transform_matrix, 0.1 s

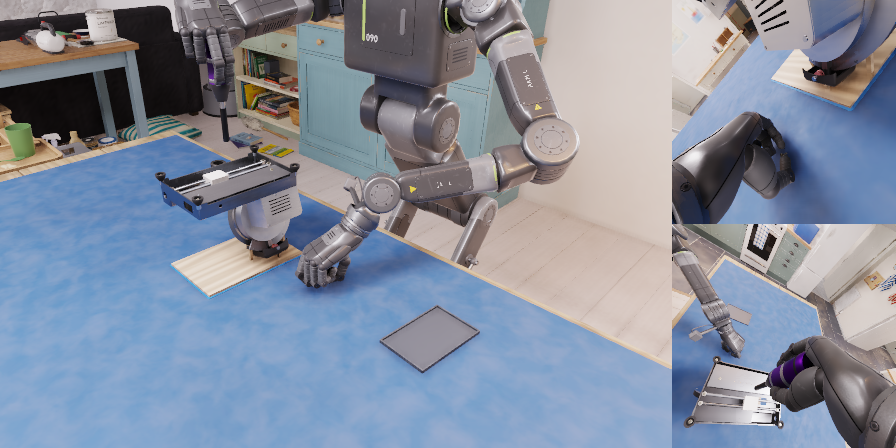R 528 8 385, -5 1 -100, 33 94 -1, 28, tips 17 27 125, 24 70 125, 7 69 125, -10 43 56, -22 42 51. L 462 196 -4, 3 -1 -100, -91 41 -3, 3, tips 17 -33 106, 18 -60 108, 7 -43 74, -10 -40 66, -22 -40 59. Base. Camera 1058 834 621, -62 -62 -49, -71 70 0
right matrix: -0.941 0.335 -0.047 0.528 0.335 0.942 0.005 0.008 0.046 -0.011 -0.999 0.385; gripper: 0.028; thumb: 0.017 0.027 0.125; index: 0.024 0.070 0.125; middle: 0.007 0.069 0.125; ring: -0.010 0.043 0.056; little: -0.022 0.042 0.051
left matrix: -0.407 -0.913 0.029 0.462 -0.913 0.407 -0.011 0.196 -0.002 -0.031 -1.000 -0.004; gripper: 0.003; thumb: 0.017 -0.033 0.106; index: 0.018 -0.060 0.108; middle: 0.007 -0.043 0.074; ring: -0.010 -0.040 0.066; little: -0.022 -0.040 0.059
base: 0.000 0.000 0.000

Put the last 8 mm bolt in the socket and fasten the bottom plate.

right matrix: -0.941 0.335 -0.047 0.528 0.335 0.942 0.006 0.008 0.047 -0.010 -0.999 0.386; gripper: 0.013; thumb: 0.020 0.060 0.113; index: 0.023 0.055 0.121; middle: 0.006 0.052 0.117; little: -0.022 0.042 0.052
left matrix: -0.406 -0.913 0.029 0.462 -0.914 0.406 -0.011 0.196 -0.002 -0.031 -1.000 -0.007; gripper: 0.002; thumb: 0.018 -0.034 0.106; index: 0.018 -0.059 0.107; middle: 0.007 -0.043 0.073
